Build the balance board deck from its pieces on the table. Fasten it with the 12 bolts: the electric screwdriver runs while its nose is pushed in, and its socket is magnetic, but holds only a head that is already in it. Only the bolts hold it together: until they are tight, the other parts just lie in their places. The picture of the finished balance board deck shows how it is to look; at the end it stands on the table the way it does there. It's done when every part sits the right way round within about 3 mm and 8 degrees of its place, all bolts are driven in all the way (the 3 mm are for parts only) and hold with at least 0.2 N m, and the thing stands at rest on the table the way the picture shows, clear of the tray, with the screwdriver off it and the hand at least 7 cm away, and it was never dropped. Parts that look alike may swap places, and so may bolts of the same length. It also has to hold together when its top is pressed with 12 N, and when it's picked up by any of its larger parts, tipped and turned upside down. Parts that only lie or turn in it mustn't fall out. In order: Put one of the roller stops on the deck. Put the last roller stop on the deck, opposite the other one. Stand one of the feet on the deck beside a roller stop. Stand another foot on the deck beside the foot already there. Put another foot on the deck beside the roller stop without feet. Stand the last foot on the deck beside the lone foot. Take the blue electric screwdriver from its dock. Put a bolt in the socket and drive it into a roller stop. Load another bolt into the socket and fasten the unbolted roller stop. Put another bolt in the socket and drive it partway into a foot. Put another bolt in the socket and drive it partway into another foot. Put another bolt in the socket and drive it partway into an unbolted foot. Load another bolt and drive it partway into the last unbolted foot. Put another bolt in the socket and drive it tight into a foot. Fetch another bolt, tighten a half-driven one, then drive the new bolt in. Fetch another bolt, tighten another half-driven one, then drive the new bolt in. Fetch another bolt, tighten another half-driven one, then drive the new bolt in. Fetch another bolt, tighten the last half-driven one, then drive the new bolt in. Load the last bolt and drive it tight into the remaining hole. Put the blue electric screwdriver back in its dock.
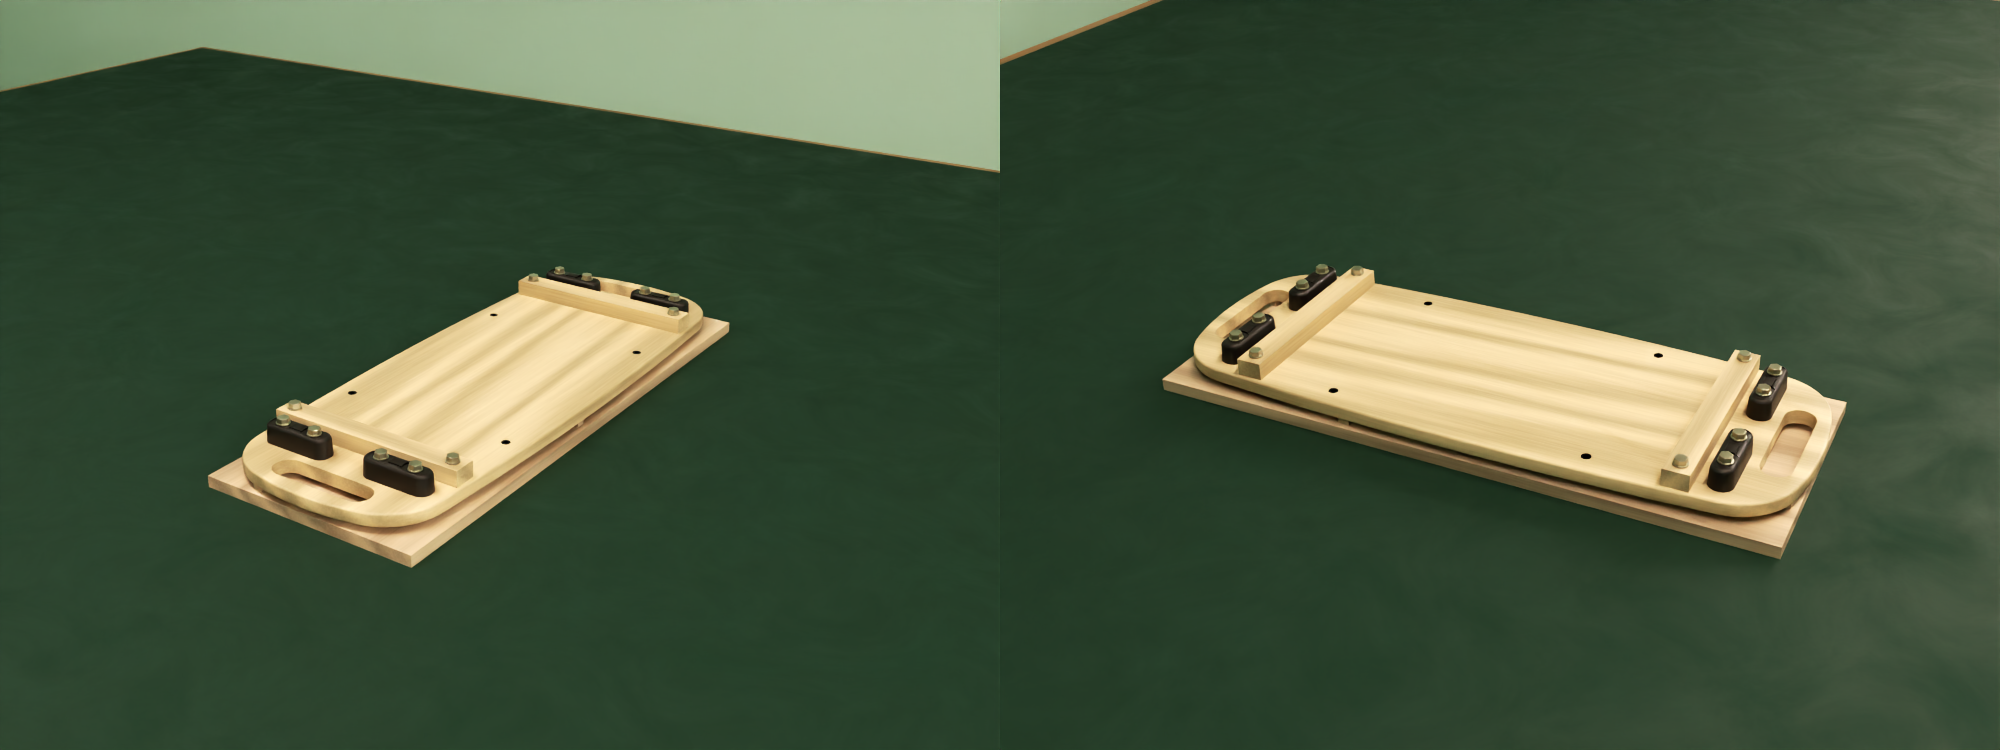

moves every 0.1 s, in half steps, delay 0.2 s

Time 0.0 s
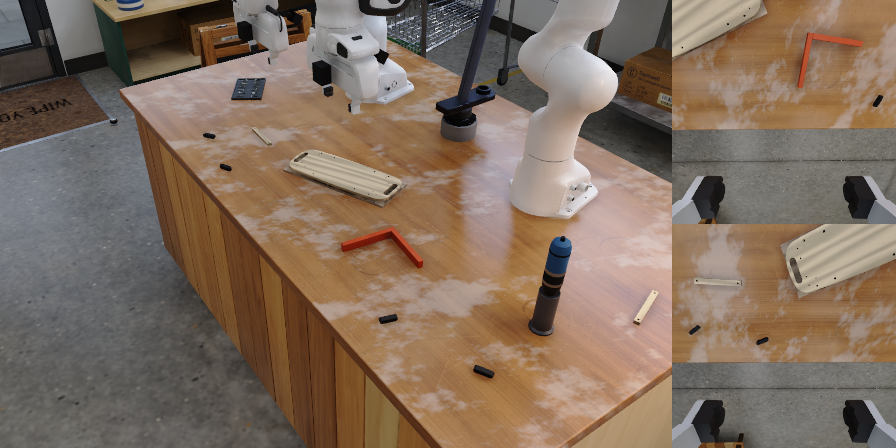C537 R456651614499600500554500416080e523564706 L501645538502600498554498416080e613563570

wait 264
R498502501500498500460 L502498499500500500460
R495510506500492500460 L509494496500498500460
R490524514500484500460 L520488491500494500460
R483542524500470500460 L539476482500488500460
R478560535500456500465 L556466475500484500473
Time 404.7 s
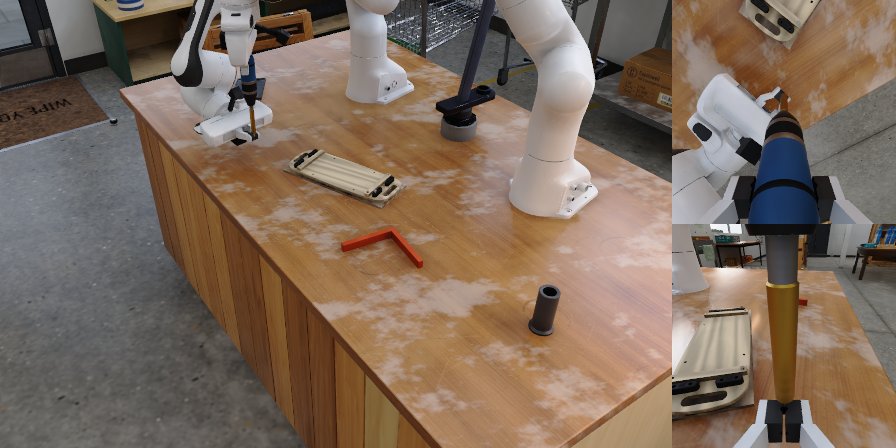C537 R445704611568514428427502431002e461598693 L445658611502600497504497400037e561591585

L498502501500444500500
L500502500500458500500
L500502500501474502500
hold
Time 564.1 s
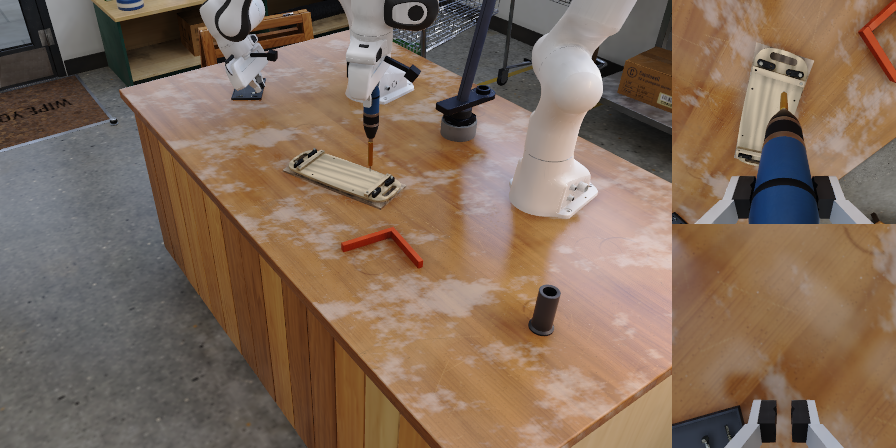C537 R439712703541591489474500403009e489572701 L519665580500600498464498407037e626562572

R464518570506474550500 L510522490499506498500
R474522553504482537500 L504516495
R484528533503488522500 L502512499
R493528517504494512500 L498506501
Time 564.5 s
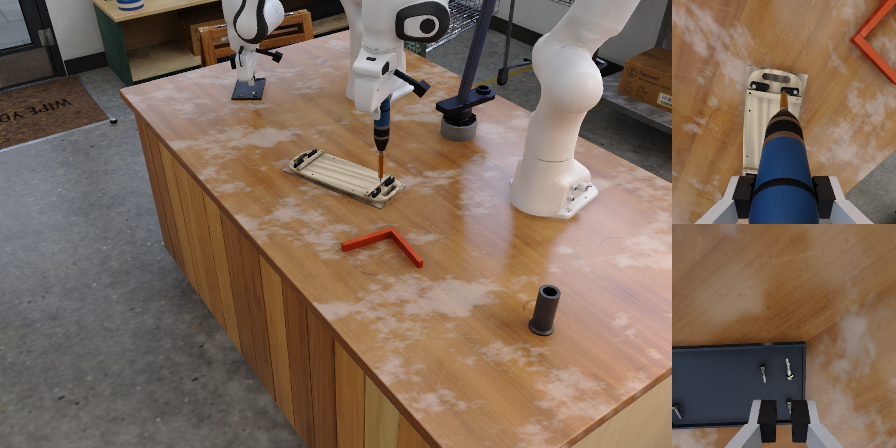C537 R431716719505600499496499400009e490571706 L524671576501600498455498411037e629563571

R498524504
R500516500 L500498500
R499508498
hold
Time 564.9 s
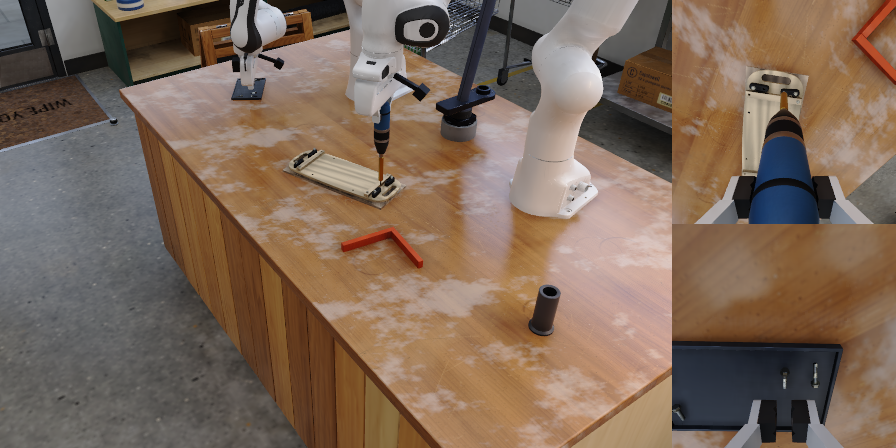C537 R430721722498600500500500400009e483574705 L523672576501600498455498411037e627562571

hold
hold
hold
hold
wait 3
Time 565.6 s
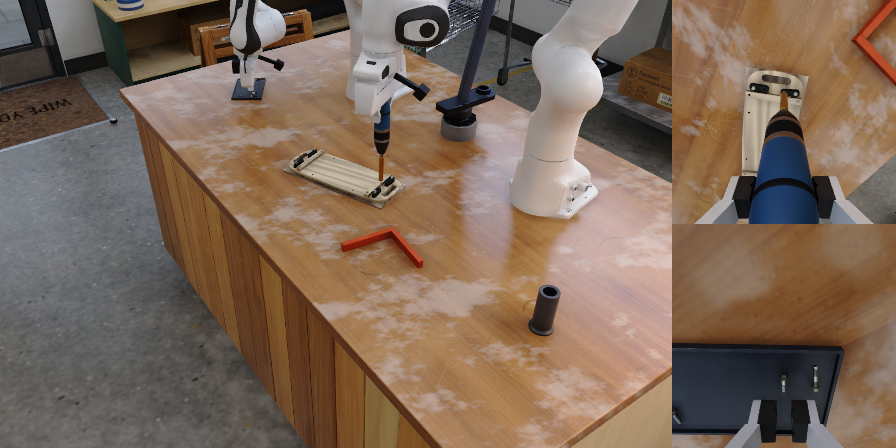C537 R430721722498600501500501400009e481575705 L524672576501600498455498411037e627562571

hold
hold
hold
hold
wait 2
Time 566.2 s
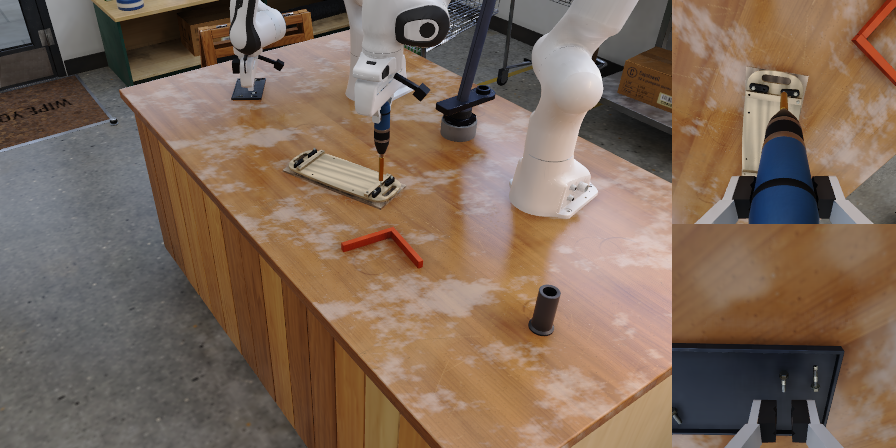C537 R430721722498600501500501400009e481575705 L524672576501600498455498411037e627562571

hold
hold
hold
hold
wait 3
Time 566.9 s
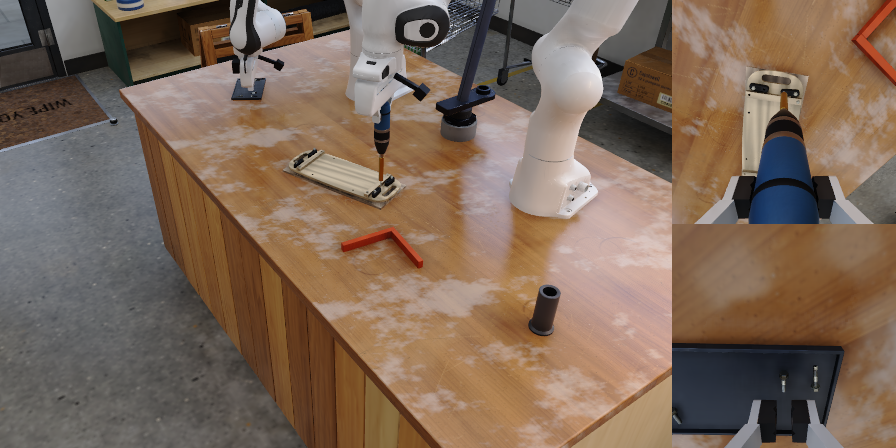C537 R430721722498600501500501400009e481575705 L524672576501600498455498411037e627562571

hold
hold
hold
hold
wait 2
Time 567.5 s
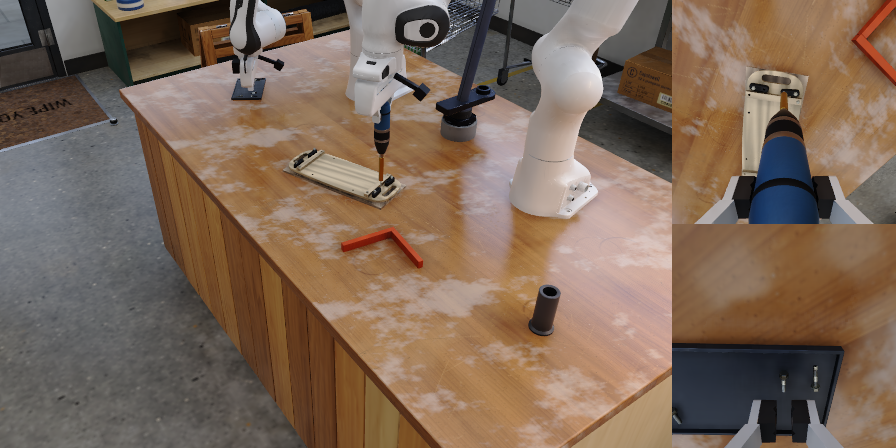C537 R430721722498600501500501400009e481575705 L524672576501600498455498411037e627562571

hold
hold
hold
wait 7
L497500500
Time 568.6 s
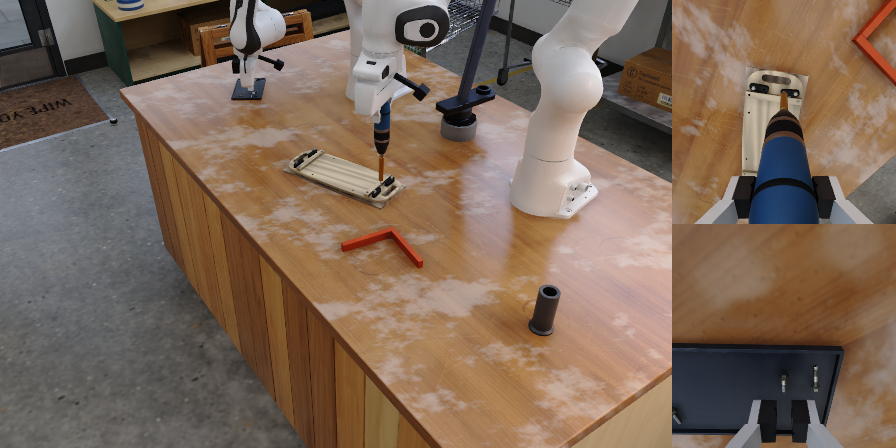C537 R430721722498600501500501400009e481575705 L524672576501600498455498411037e627562571

L496502501
L493504500
L491504501
L494504499
L498504501
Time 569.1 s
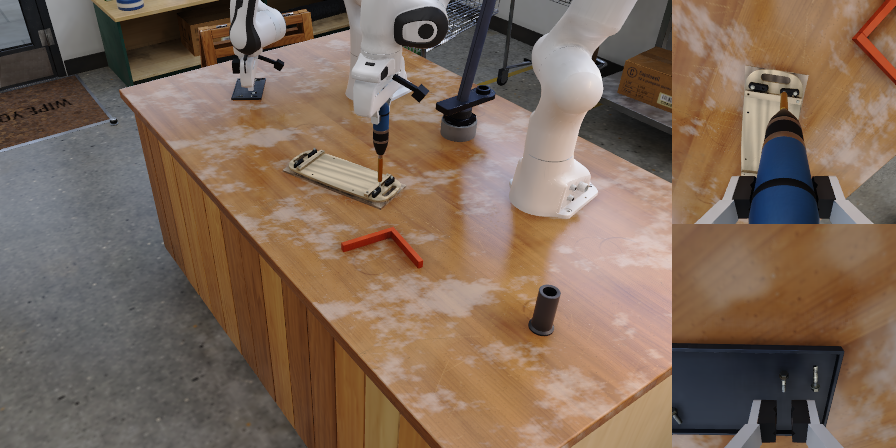C537 R430721722498600501500501400009e481575705 L523673576501600498455498411037e626562572

L500504500
L501504502
L502504499
L502504499
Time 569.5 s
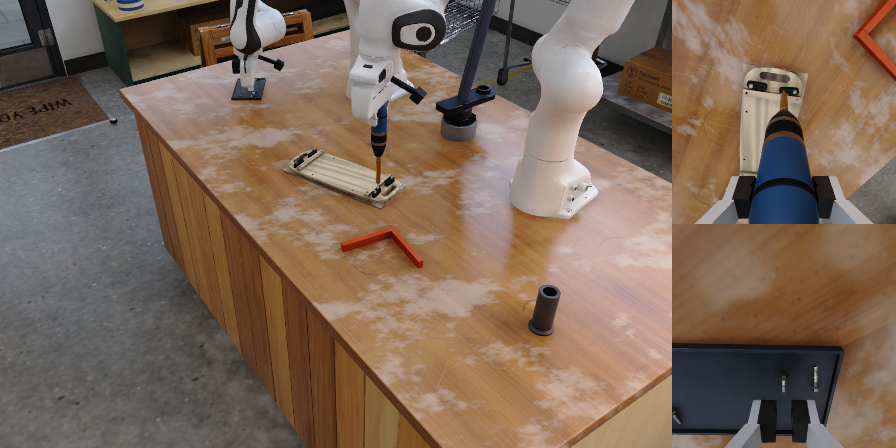C537 R430721722498600501500501400009e481575705 L522674576501600498455498411037e624562572

L503502498
hold
L502498499
L500502500
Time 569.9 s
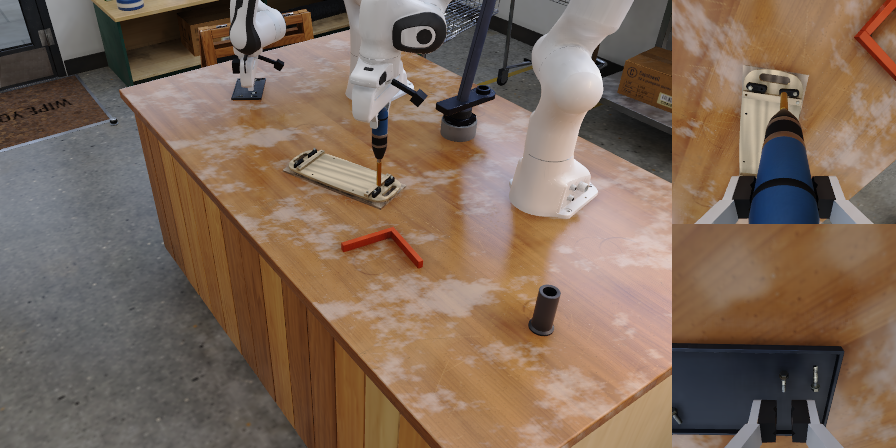C537 R430721722498600501500501400009e481575705 L523676576501600498455498411037e624562572

L499504498
hold
L500502500
L498502501
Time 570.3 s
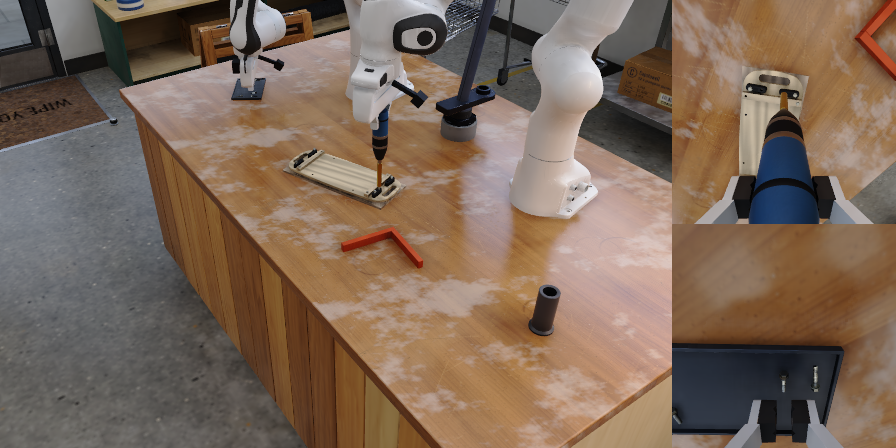C537 R430721722498600501500501400009e481575705 L523676576501600498455498411037e623562572

hold
L497500500
L499500498
L502500499
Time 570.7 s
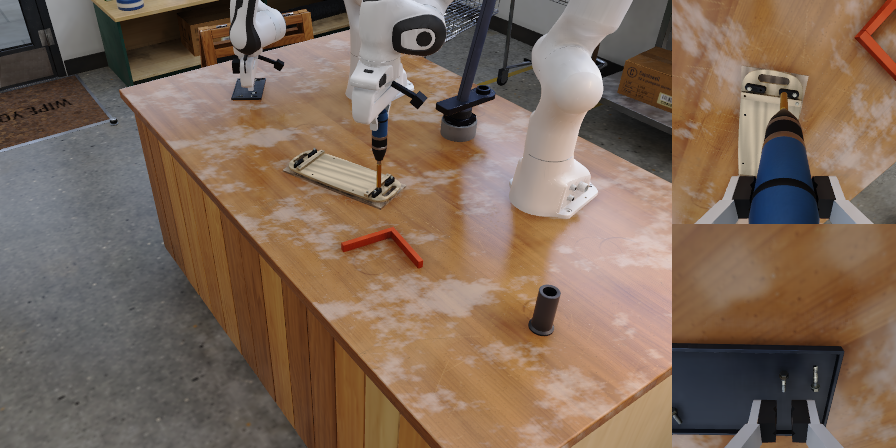C537 R430721722498600501500501400009e481575705 L522677576501600497455498411037e623562572

hold
L503500500
L504502502
hold
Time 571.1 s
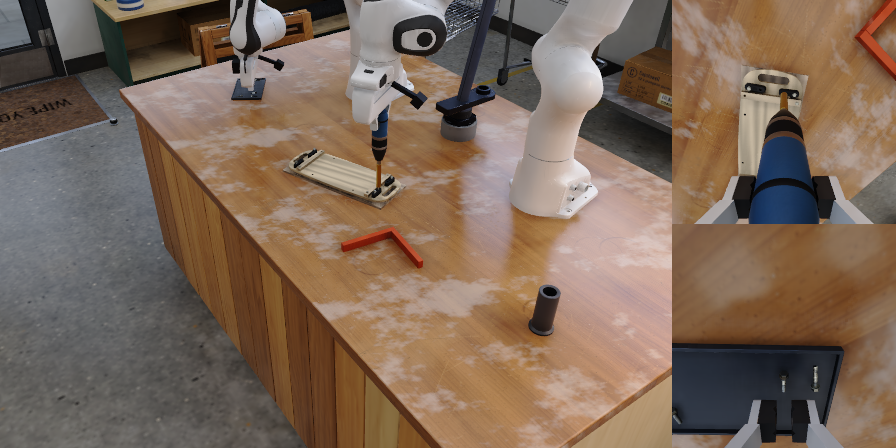C537 R430721722498600501500501400009e481575705 L522677575501600498455498411037e623562572

L501500502
hold
hold
L499500498
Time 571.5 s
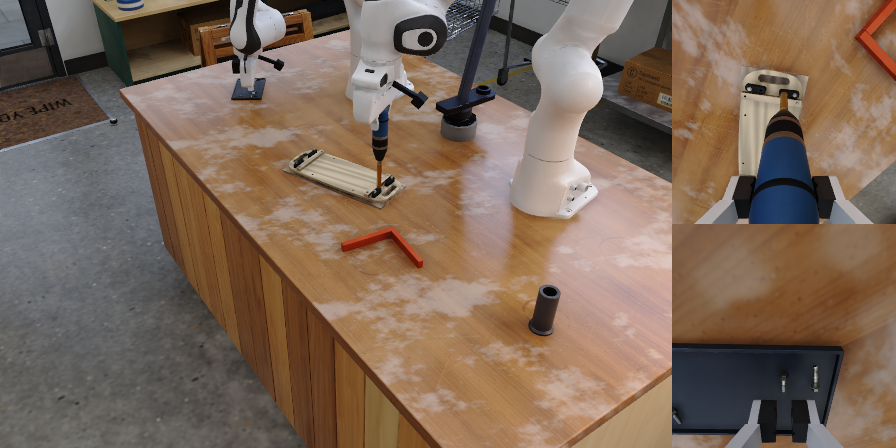C537 R430721722498600501500501400009e481575705 L523677576501600497455498411037e623562572

hold
hold
hold
hold
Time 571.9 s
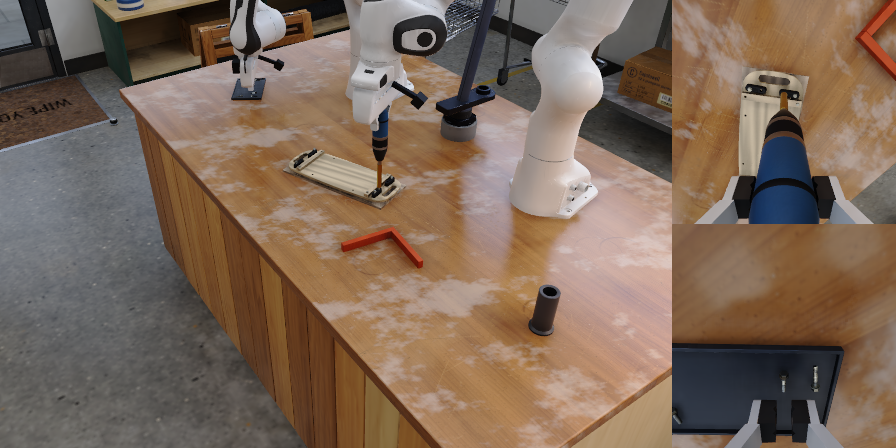C537 R430721722498600501500501400009e481575705 L523677576501600498455499411037e623562572

hold
hold
hold
hold
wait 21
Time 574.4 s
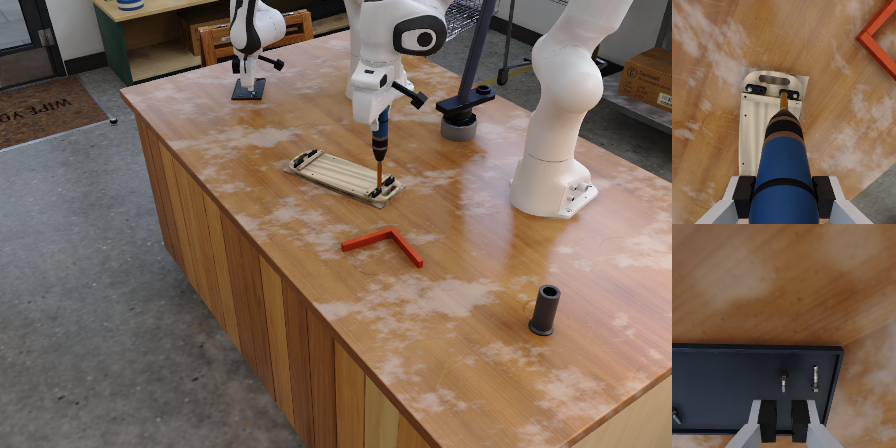C537 R430721722498600501500501400009e481575705 L523677576501600498455499411037e623562572

hold
hold
hold
hold
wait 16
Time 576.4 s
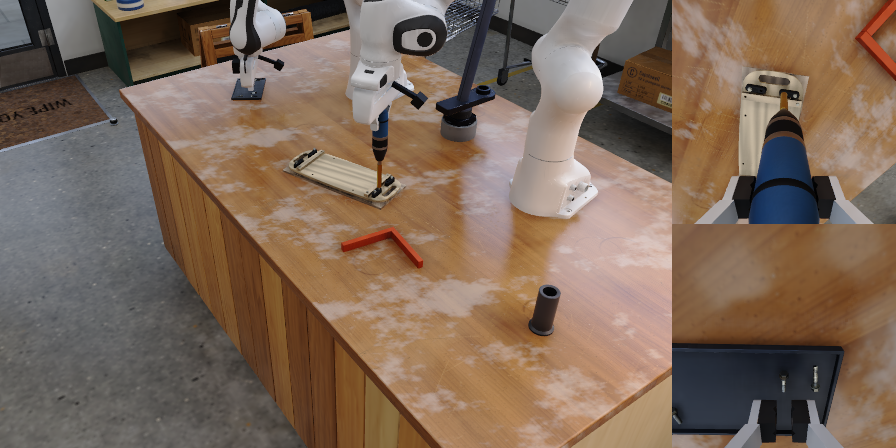C537 R430721722498600501500501400009e481575705 L523677576501600498455499411037e623562572

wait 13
R500506500
R500512500500498500500 L498504501
R500516500e484512492 L498506501
R500516500500498500500 L500508500
R500514500
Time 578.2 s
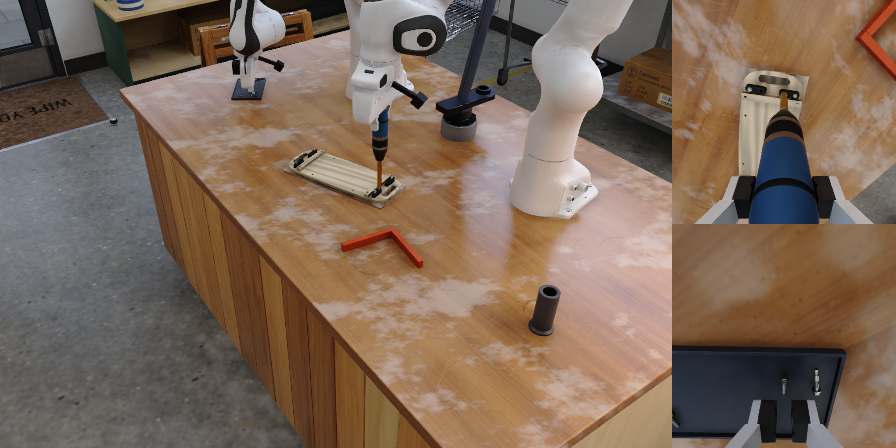C537 R430723722498600501500501400009e480576705 L522677576502600498455499411037e623562572

R500510500
hold
R500504500
L501506502
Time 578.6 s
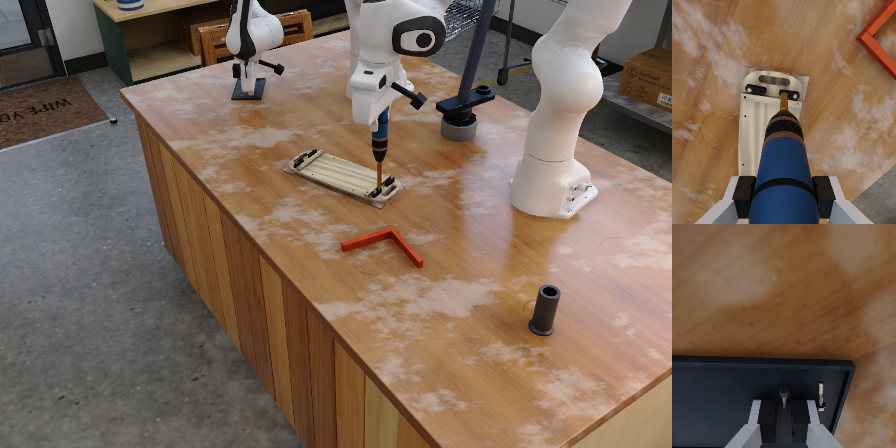C537 R430725722498600500501501400009e477578704 L522677576502600498455499411037e622562572

hold
hold
hold
hold
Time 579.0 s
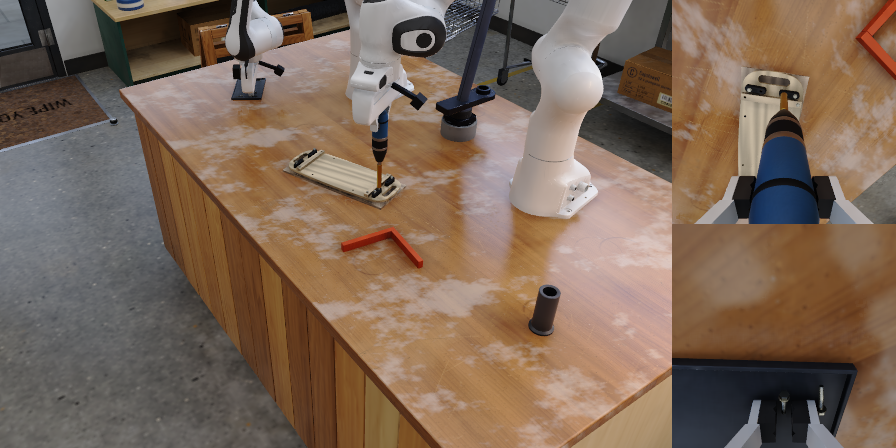C537 R430726722498600501501501400009e477579704 L522678576502600497455498411037e622562572

L502506499
hold
L500506500
hold
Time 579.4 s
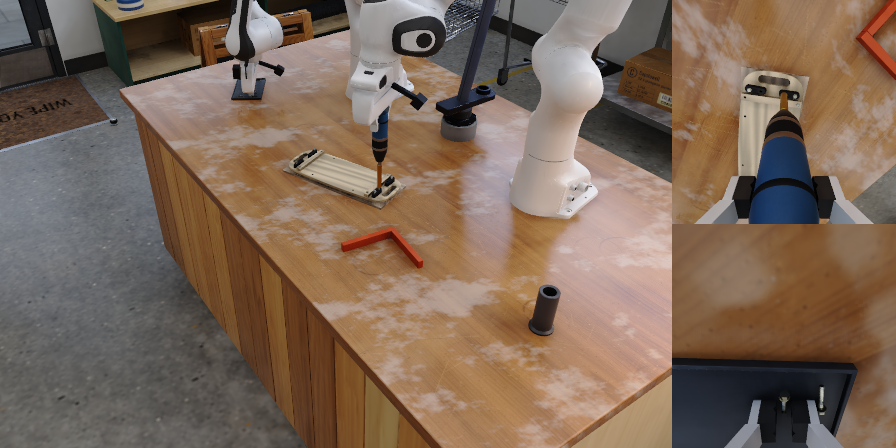C537 R430726722498600501501501400009e477579704 L523678576501600497455498411037e622562572

L500506500
hold
hold
L503506500
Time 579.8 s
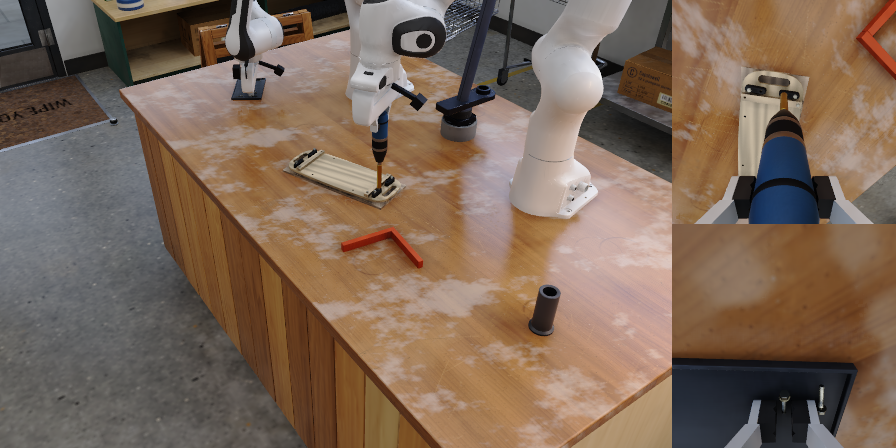C537 R430726722498600501501501400009e477579704 L522678576502600498455499411037e622562572

hold
hold
hold
L500502500
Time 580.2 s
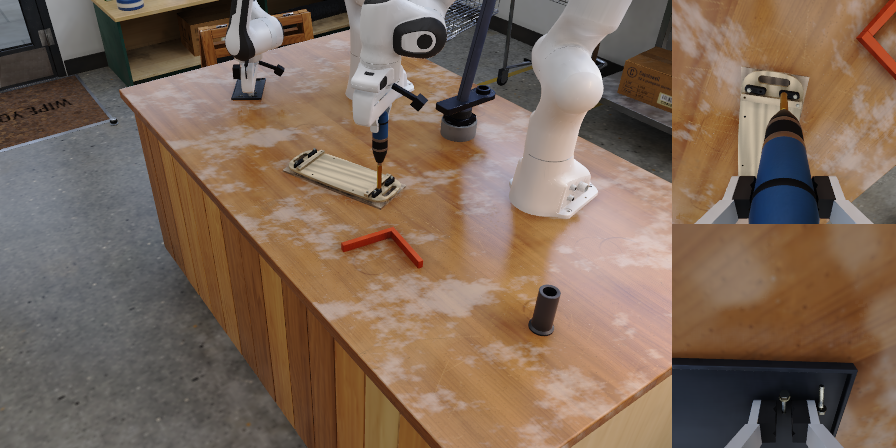C537 R430726722498600501501501400009e477579704 L523678576501600497455498411037e622562572

L500500500
L500498500
L500496500
hold
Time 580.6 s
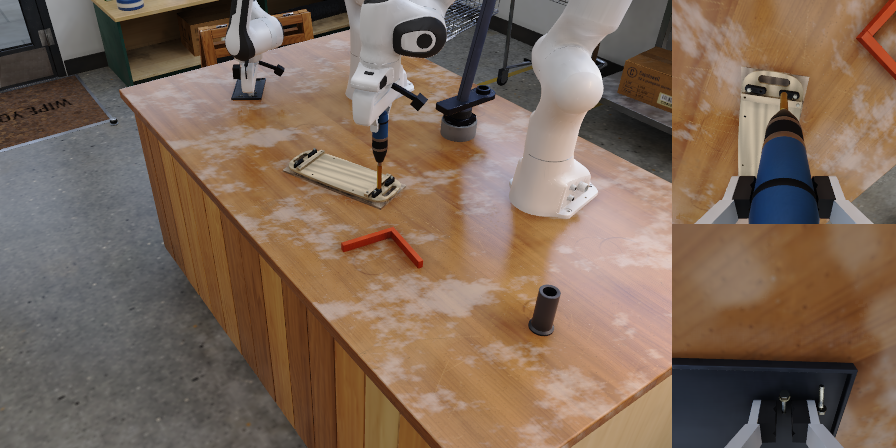C537 R430726722498600501501501400009e477579704 L523678576501600498455498411037e622562572

hold
hold
hold
hold
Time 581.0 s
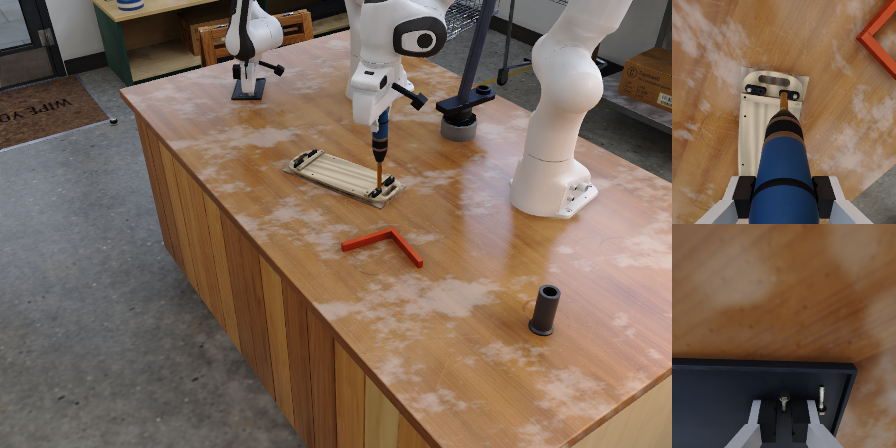C537 R430726722498600501501501400009e477579704 L523678576501600498455498411037e622562572

hold
hold
hold
hold
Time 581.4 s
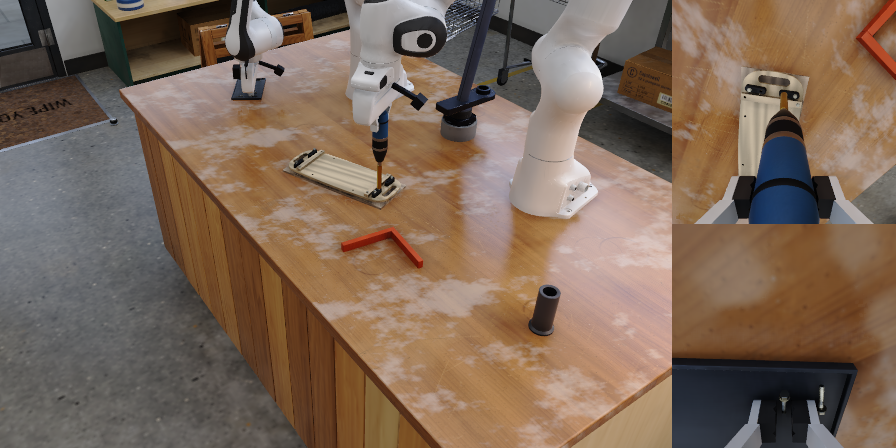C537 R430726722498600501501501400009e477579704 L523678576501600498455498411037e622562572

hold
hold
hold
hold
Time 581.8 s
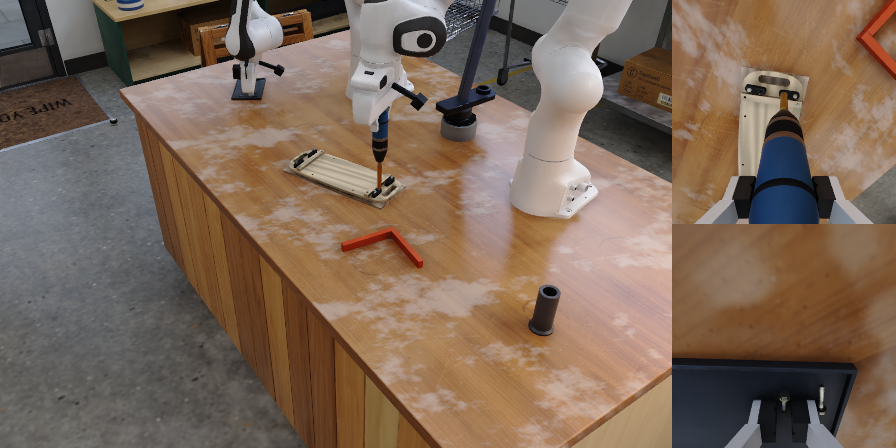C537 R430726722498600501501501400009e477579704 L523678576501600498455498411037e622562572

hold
hold
hold
hold
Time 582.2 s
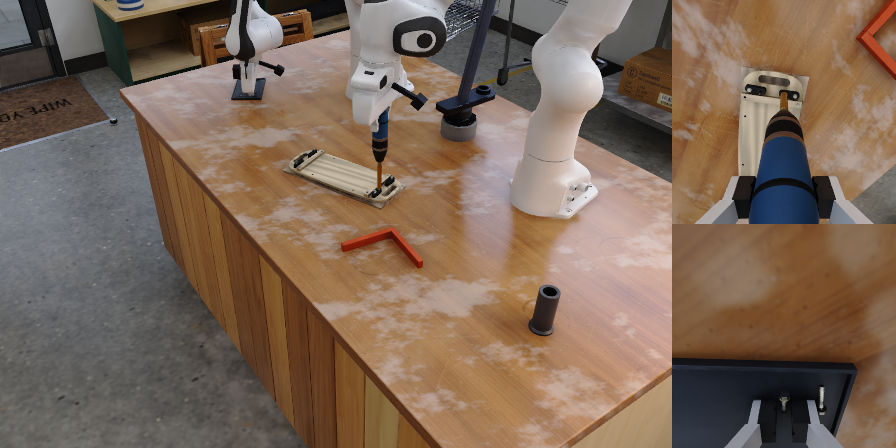C537 R430726722498600501501501400009e477579704 L523678576501600498455498411037e622562572

hold
hold
hold
hold
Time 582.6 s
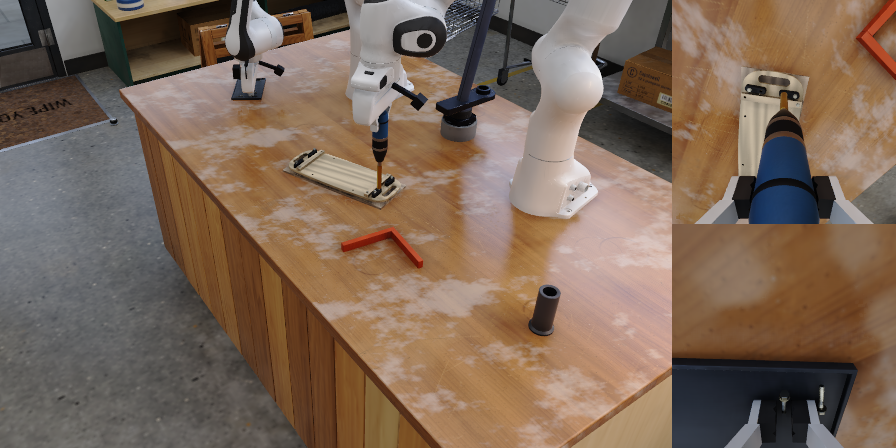C537 R430726722498600501501501400009e477579704 L523678576501600498455498411037e622562572

hold
hold
hold
R500500500500500500497
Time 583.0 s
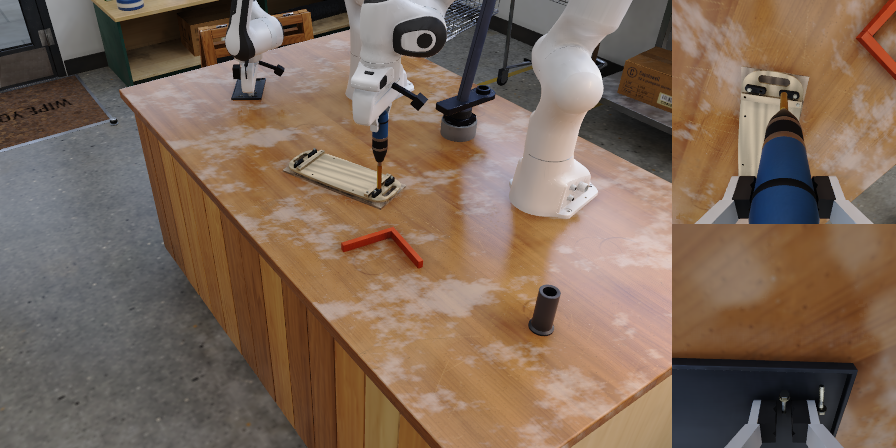C537 R430726722498600501501501400009e477579704 L523678576501600498455498411037e622562572

L500498500
R500500500500500500490 L500500500
L498504501
L500506503
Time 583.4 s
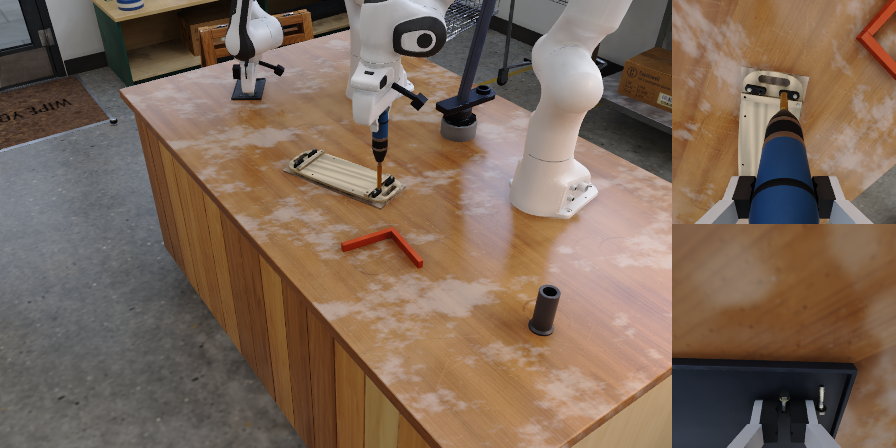C537 R430726722498600501501501400003e477579704 L523678576501600498455498411037e622562572

L501506502
hold
L500506500
hold
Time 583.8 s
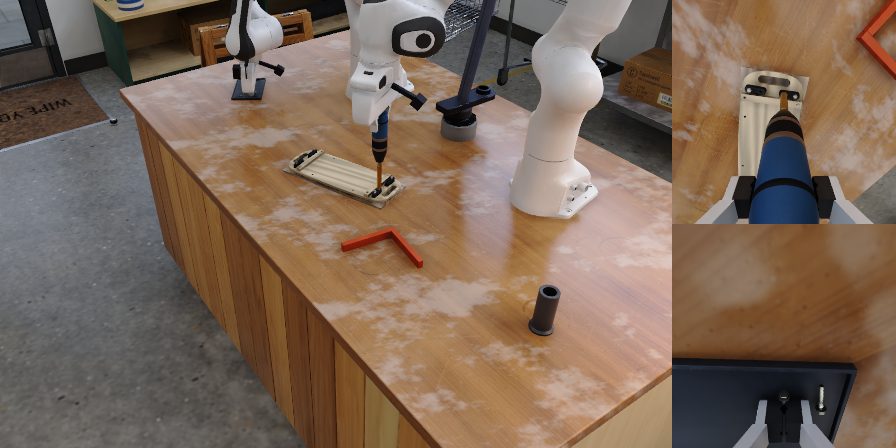C537 R430726722498600501501501400002e477579704 L522678576502600497455498411037e622562572

hold
L502506499
hold
L503506500
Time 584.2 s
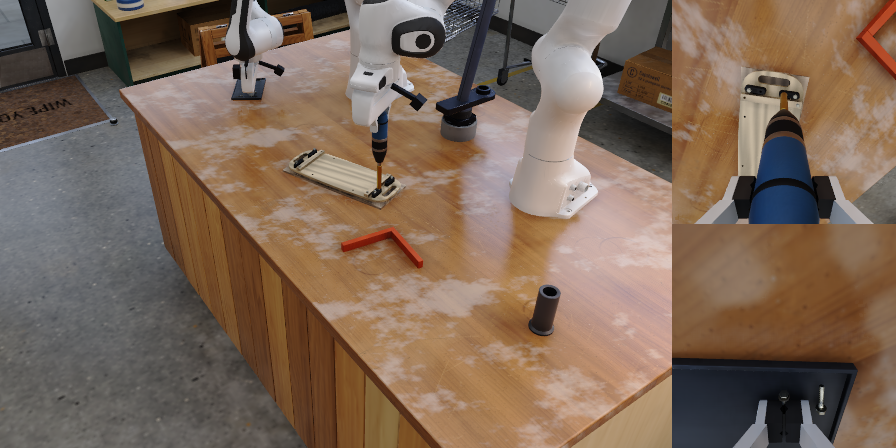C537 R430726722498600501501501400002e477579704 L522678576502600497455498411037e621562572

hold
hold
hold
hold
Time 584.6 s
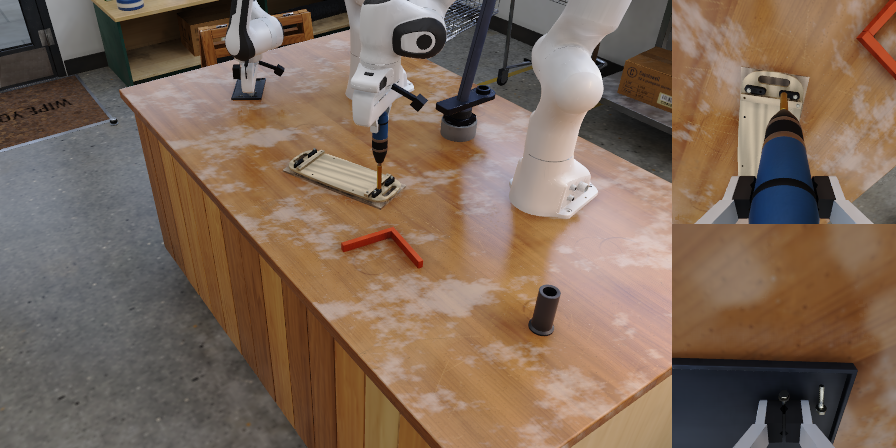C537 R430726722498600501501501400002e477579704 L523678576501600497455498411037e622562572

L500506500
L502508499
hold
hold
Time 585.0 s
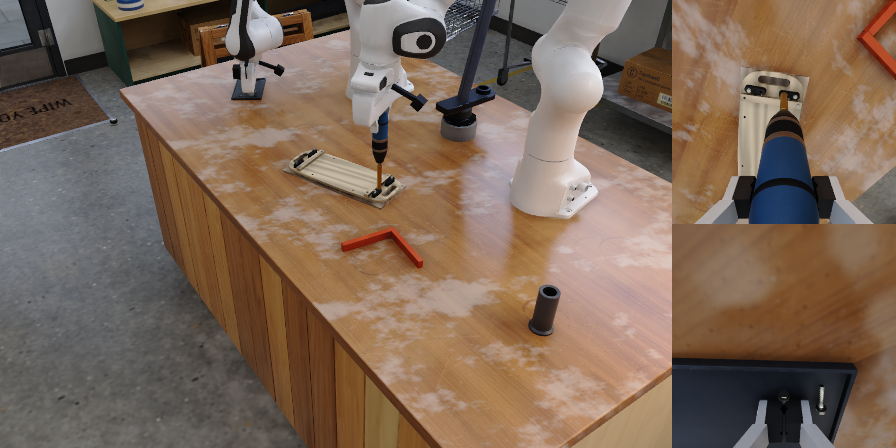C537 R430726722498600501501501400002e477579704 L522678576502600497455498411037e621562572

hold
hold
L501506502
hold
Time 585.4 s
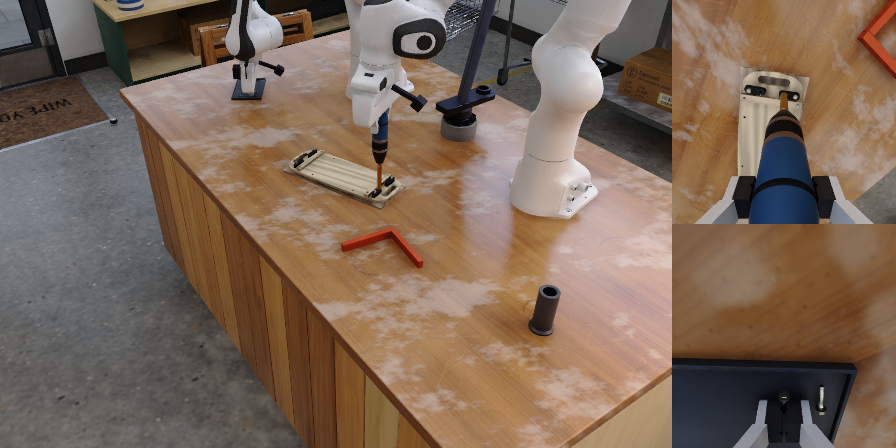C537 R430726722498600501501501400002e477579704 L523679576501600498455498411037e621562572

hold
L500506500
L500508500
hold
